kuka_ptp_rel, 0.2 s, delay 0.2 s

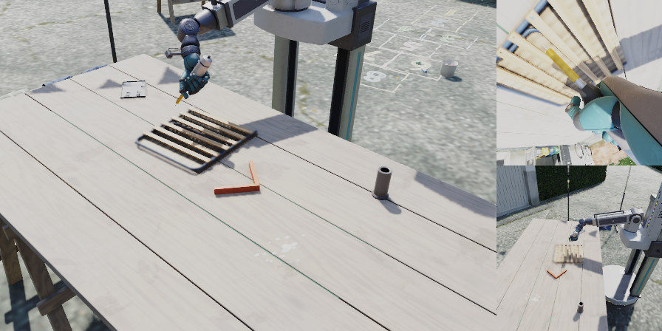R joints 5 75 21 52 -57 147, 665 88 165, 87 45 -21, -42 45 -79, 0, tips 36 65 102, 19 31 74, 5 28 74, -9 26 69, -21 27 69. Torso joints 691. Base. Camera 1573 1208 853, -61 -56 -56, -68 73 1

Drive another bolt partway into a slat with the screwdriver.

PTP_REL {A1 -3.80, A2 0.63, A3 19.5, A4 -0.17, A5 -3.64, A6 3.36}
